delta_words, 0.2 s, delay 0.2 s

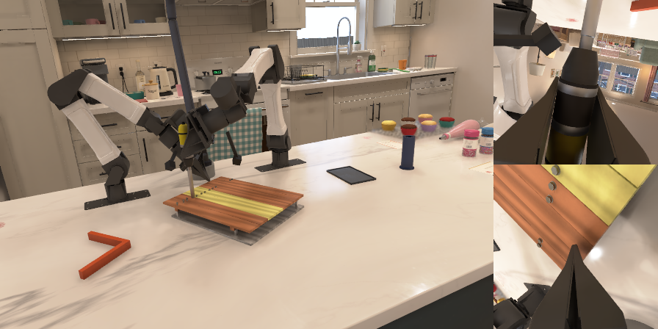R -149 359 1013, 66 75 -2, -75 66 0, 0. L -183 242 897, -92 39 -5, 5 0 -100, 32. Camera 412, -2 30 95, 100 7 0

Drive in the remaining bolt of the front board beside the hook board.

L right 0 tipaway 0 close 10
